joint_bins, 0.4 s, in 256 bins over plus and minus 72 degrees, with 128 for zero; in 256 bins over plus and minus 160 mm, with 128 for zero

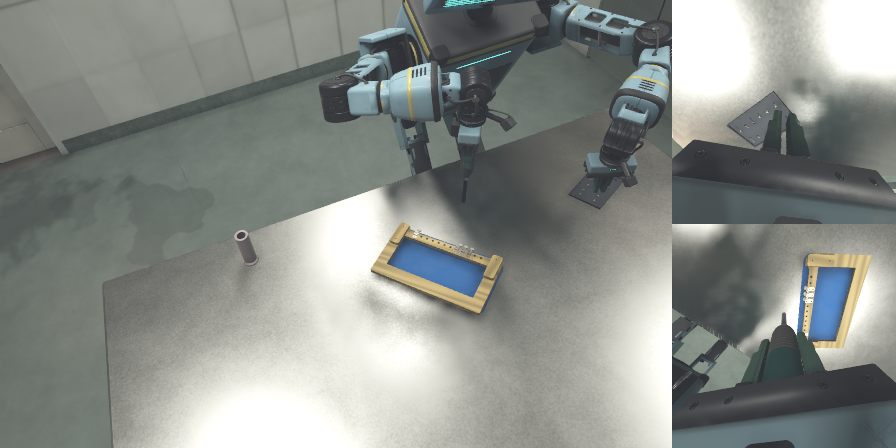R joints 145 45 -96 108 111 -96 9, 468 -209 280, 0 -1 -100, 81 -58 1, 36. L joints 126 25 -107 82 102 -84 30, 557 153 96, -12 6 -99, -41 -91 -1, 8. Torso joints 369. Base. Camera 1320 -745 1197, -65 14 -75, 33 93 -12

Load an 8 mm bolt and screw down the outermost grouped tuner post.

130 128 129 127 129 126 128 0 137 153 123 157 121 139 171 21 122 128 128 128
